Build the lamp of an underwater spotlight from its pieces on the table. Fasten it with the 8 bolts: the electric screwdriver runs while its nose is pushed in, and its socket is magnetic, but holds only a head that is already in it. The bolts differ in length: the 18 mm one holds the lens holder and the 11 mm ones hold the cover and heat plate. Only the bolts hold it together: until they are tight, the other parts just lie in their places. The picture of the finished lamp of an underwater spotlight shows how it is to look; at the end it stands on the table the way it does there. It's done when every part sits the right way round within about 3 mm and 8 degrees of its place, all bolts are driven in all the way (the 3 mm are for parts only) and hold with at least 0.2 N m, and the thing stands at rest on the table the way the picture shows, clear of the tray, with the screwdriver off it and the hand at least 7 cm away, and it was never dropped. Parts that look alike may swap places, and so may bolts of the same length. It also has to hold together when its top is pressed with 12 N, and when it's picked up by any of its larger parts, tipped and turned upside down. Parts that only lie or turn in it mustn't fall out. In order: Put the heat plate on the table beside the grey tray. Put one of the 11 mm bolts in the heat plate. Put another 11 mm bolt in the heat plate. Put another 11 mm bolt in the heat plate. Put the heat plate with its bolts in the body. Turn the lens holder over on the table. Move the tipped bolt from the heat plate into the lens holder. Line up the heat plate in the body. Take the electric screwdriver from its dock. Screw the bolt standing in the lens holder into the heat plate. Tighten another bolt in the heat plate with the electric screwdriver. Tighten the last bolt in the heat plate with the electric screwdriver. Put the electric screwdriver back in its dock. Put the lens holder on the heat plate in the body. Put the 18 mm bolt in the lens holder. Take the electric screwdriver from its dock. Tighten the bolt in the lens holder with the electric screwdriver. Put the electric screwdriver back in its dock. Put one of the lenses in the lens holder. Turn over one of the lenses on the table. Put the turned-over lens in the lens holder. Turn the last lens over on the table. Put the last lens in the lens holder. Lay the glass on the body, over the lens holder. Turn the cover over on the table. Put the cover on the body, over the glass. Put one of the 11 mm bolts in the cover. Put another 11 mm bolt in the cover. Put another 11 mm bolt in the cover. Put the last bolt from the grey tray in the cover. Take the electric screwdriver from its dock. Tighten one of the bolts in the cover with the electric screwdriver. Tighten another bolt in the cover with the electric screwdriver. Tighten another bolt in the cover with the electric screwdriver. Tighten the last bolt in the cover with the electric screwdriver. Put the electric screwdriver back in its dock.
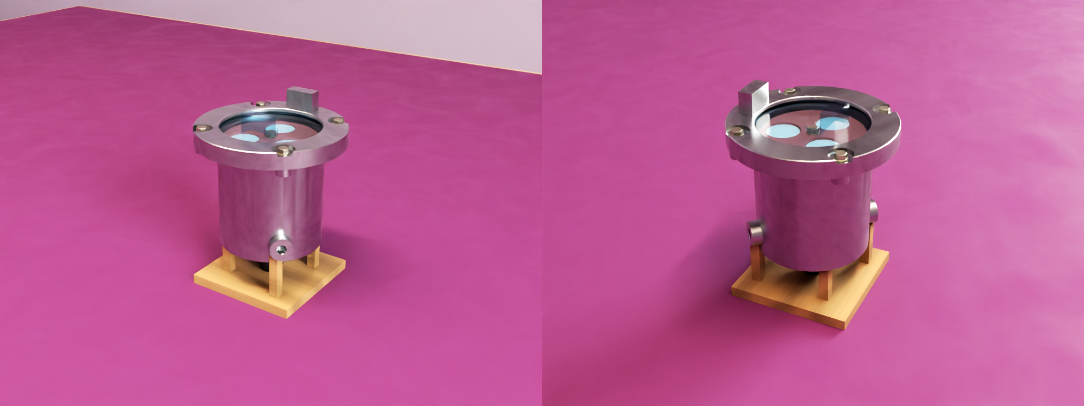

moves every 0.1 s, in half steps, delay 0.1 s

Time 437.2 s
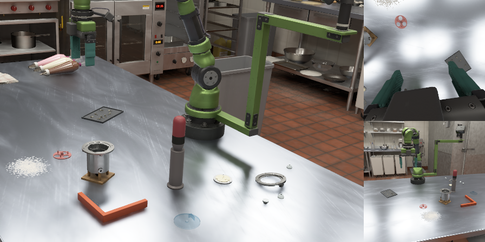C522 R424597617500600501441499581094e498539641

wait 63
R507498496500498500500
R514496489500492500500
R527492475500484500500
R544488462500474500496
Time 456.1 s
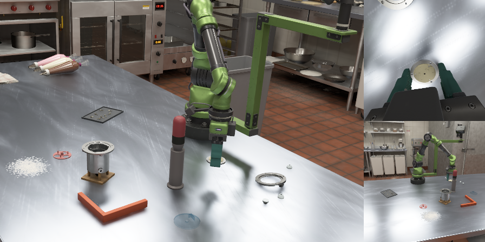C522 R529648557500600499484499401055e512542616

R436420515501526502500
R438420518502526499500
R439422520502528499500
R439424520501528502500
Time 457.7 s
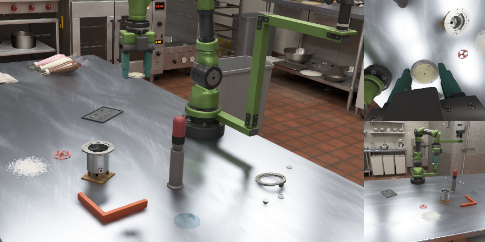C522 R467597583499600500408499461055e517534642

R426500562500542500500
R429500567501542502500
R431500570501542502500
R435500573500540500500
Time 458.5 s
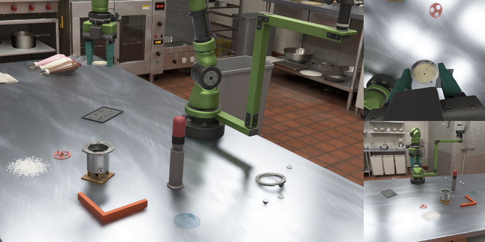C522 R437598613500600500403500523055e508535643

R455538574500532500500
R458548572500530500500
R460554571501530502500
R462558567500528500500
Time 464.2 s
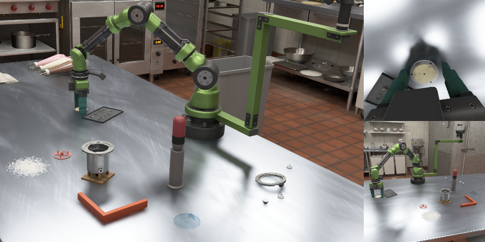C522 R407665685500600501460499592070e465562660

R502500496
R502494496500498500496
R503480498500502500500
R504466500499510498483
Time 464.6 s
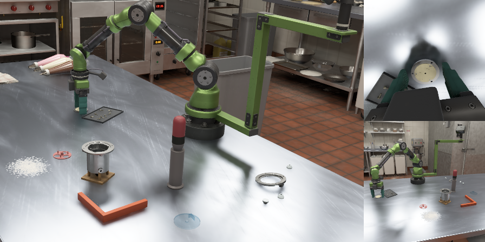C522 R408663685500600501461499592070e466561660

R512454497501520497500
R520446494501532494467
R528446492502542492500
R537448491501550490482
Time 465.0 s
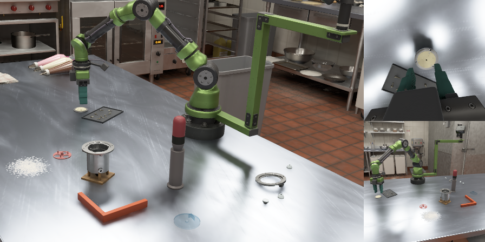C522 R411654684503600501478499598037e470557657

R540448488501554490500
R539448487499556491500
R535454487499552491500
R530462491499544491500
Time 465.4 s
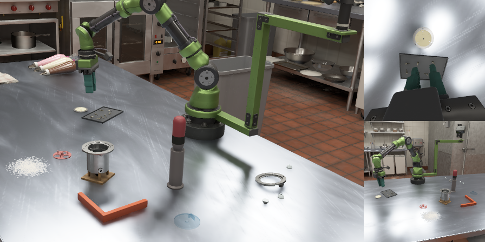C522 R420642681509600499519499598022e476551653

R520472494498532494500
R512480497498522497500
R508490497498510497500
hold
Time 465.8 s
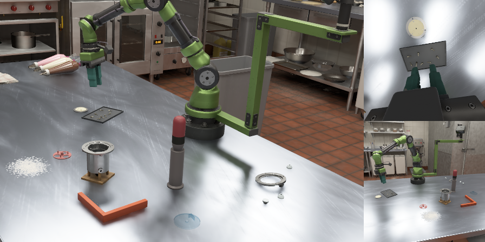C522 R424636680513599495541499591022e480548651

R500500500500500500500
hold
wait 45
R500502500500496500500
R503506501501488502504
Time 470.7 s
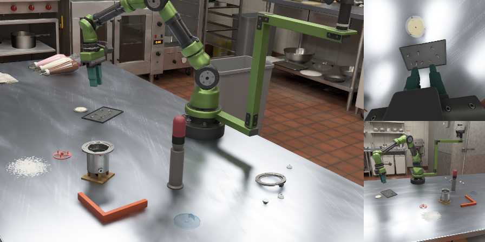C522 R424636680513599495541499591022e480548651

R508512502501476502500
R513516501501466502500
R517520501500454504500
R520522501502446506500
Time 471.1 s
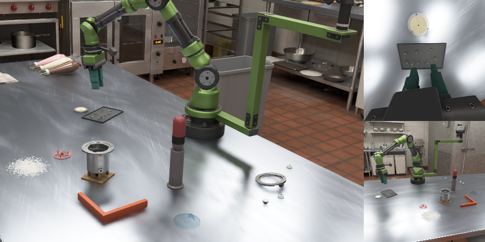C522 R427640680511599499515499599026e482547652

R522524500500442507500
R521524499499442506500
R518524498499442506500
R519524500499442506500
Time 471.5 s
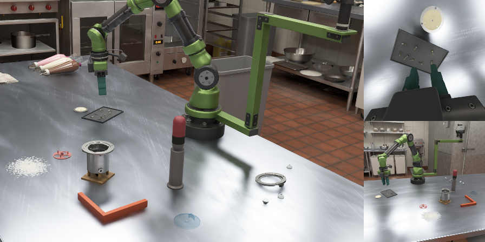C522 R430645680507600502476499597026e485545653

R520524501498442504500
R520524501498442504500
R521526499496444505500
R518526498496448505500
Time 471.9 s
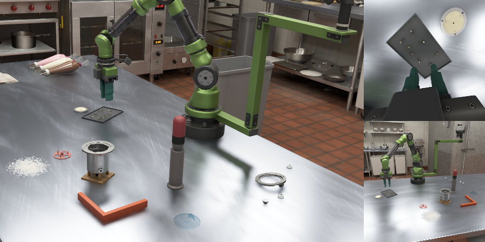C522 R435650680502600503436500577026e488543655

R515528497498456504500
R513530499498468501500
R509524499498480501500
R503518498
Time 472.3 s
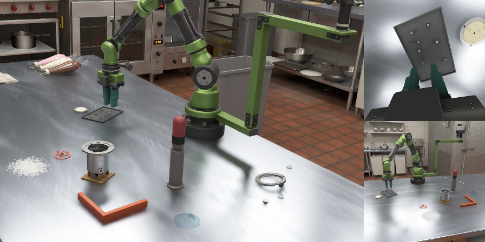C522 R438656680500600501416499555026e488543658

R500510500500498500500
R500504500
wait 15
R500502500500500500493
R501508502
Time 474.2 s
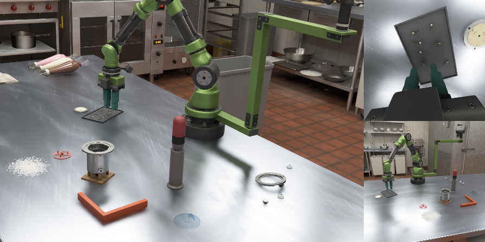C522 R438658680500600501415499553026e487544659

R504516502500500500484
R503522505
R503522505
R502516503
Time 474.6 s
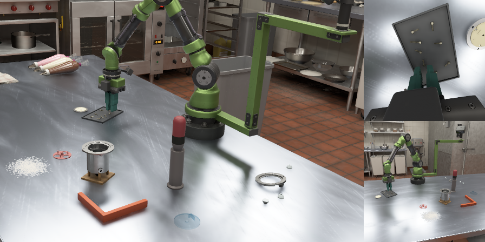C522 R439662681500600501415499553010e484546660

R501512502
R500508500
R500504500
R500502500
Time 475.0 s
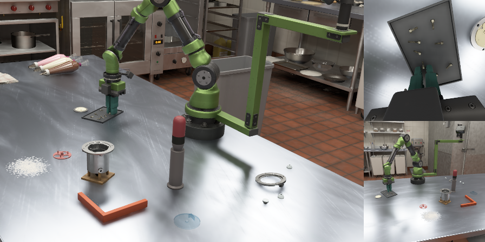C522 R439664681500600501415499553010e483546661

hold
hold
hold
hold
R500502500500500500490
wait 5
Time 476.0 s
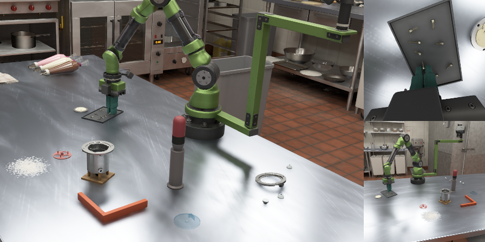C522 R439664681500600500415499553006e483546661

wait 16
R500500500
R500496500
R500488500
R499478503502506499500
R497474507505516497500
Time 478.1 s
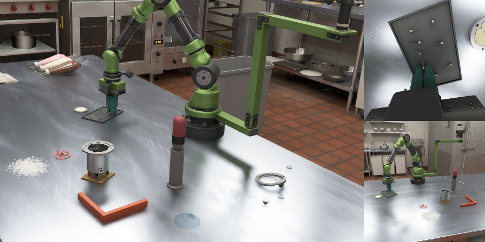C522 R439663681500600500415499553006e484546661

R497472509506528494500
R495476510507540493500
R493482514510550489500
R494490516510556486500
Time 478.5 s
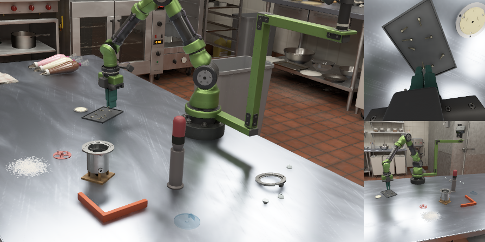C522 R438657683505600505431500573006e484545656

R494492516509558485500
R494492516507560486500
R493492514505560485500
R493494514504558483500
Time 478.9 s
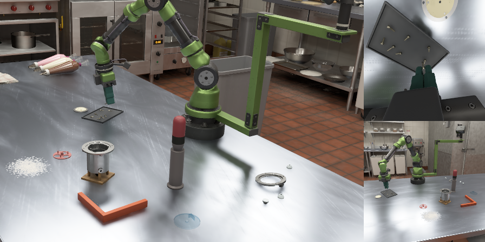C522 R437655686517598507465500594006e479549654

R494496513502558484500
R493496512499558484500
R493496512498558482500
R492496510496558483500
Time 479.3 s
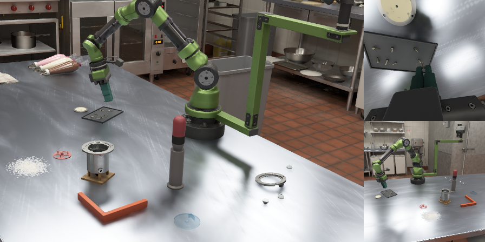C522 R435654689531595497510500600006e471556656

R491496508495558484500
R489496509493558485500
R489498509490560488500
R488498510488560489500
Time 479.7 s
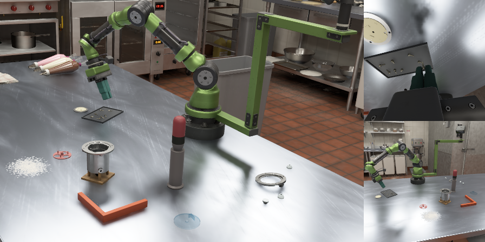C522 R433653691537590478552499585006e465563661

R485498510488558489500
R484498508487558491500
R485500507486558493500
R485500510486558493500
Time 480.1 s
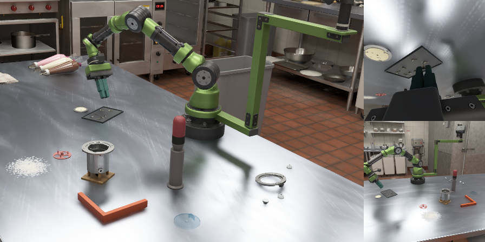C522 R430652693529584455585500553006e463570670

R481500512485560495500e496518519
R479500511484560498500
R478502510483558499500e498512511
R480504513484558501500
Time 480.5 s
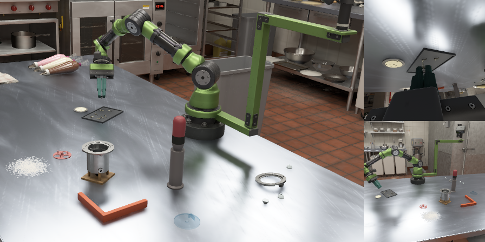C522 R426652695507577437599500510006e462573675

R479504516485558503500
R480504517484556505500
R481504515487552506500
R483504514489542505500
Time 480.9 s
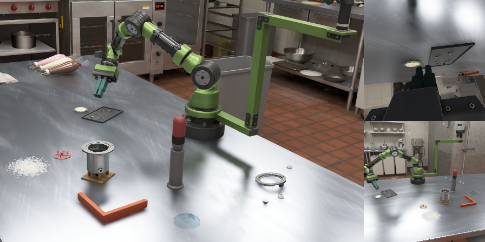C522 R421653698476568431594500467006e462574677

R488502510492528503500
R494502506497518502500
R497500502
hold
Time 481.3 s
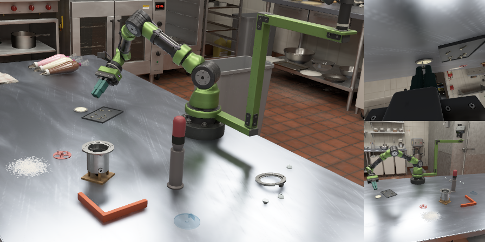C522 R418654701458563435583499445006e462574676

hold
hold
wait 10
R498500497
R488502481
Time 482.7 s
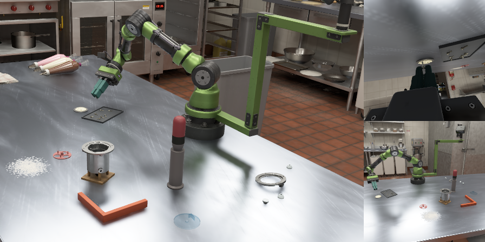C522 R418654701457563436583500444006e462574676

R477506460
R466506443
R463506438e482502450
R471514455
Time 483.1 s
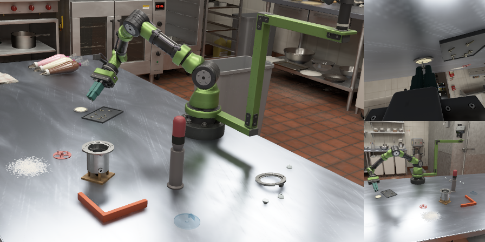C522 R414655693457563436583500444006e461573671

R485524476
R495520492
R501514497
R502508499
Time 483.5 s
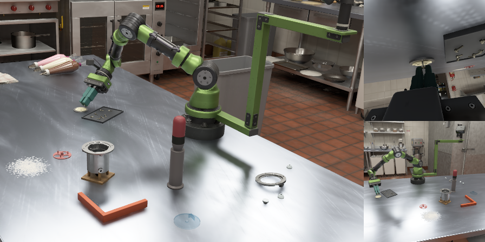C522 R409659686457563436583500445006e458576666

R503504498
R502502499
R498500501
hold
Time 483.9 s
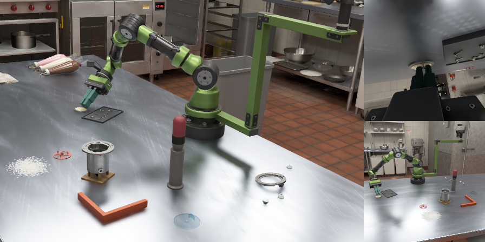C522 R410660686457564436583500444006e458576666

R498500501
R500500500
R502500496498500501500
R503500498493500504500
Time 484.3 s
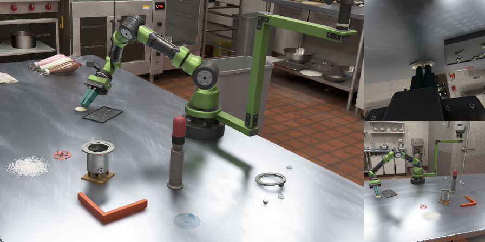C522 R410660686457563436583500444006e458576666

R501498502490500506500
R499498503488500508500
R498498501487500509500
R501500502487500509500
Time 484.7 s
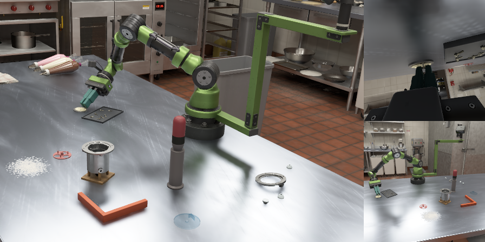C522 R410659686455557432583500444006e458577670

R501500502488500508500
R501500502488500508500
R502500503489500509500e498518516
R502500503489500509500
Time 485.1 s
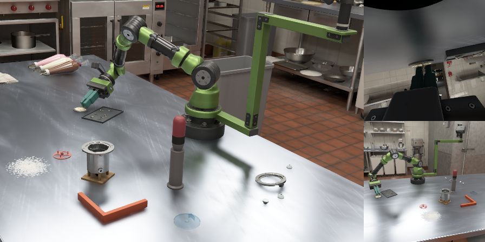C522 R410659686451547426583499445006e459580675

R501502502488500508500e496520512
R501502502488500508500
R501502502488500508500e499520513
R500502500492500505500
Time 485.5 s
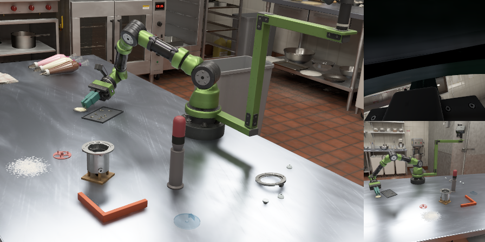C522 R410659687449537423583500445006e458584679

R500502500493500504500e496514505
R500500500495500503500
hold
hold
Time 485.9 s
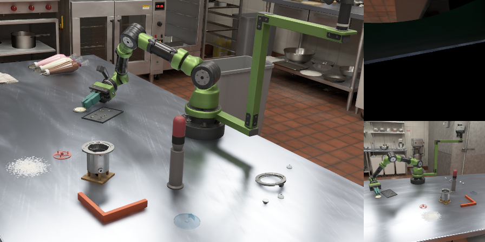C522 R411659687447531421583500445006e458587680

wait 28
R500500500500500500514
R500500500500500500505
hold
hold
hold
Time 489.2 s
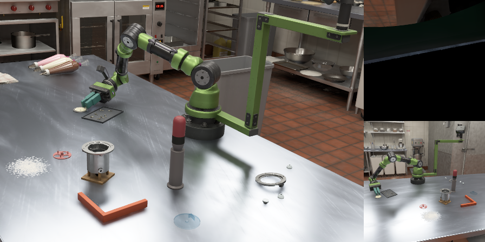C522 R411659687447530421583500444011e458587680

R500498500
R500492500e495500489
R502478499502498499500e494494480
R503468498503496498500
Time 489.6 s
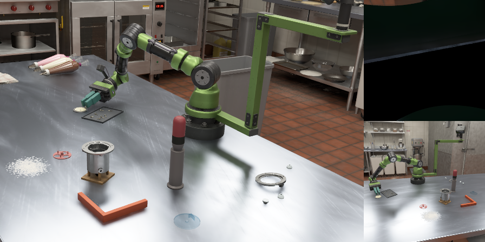C522 R411658687447531421583500445011e457587680

R504466495508486497500
R509470492513474494500
R513484491521462491500
R516496492527452490500
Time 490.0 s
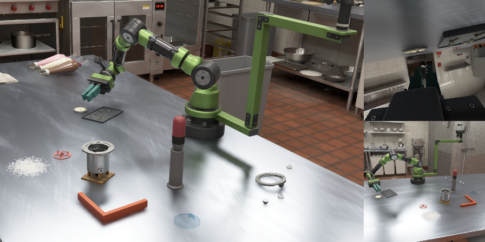C522 R412651686460539417590500457011e458582677

R519502493530448491500
R520504494532446494504
R521506496534444497500
R519506497533444500500e491494468
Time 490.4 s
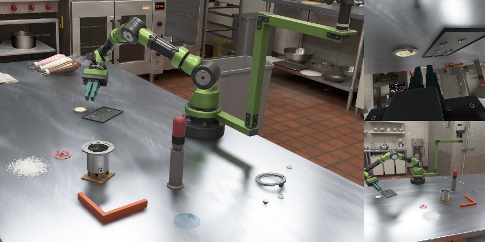C522 R417652685501563422600500502011e458580674

R519506497532446506500
R518508498531446508500
R514506500531446511500
R512504500530446514500
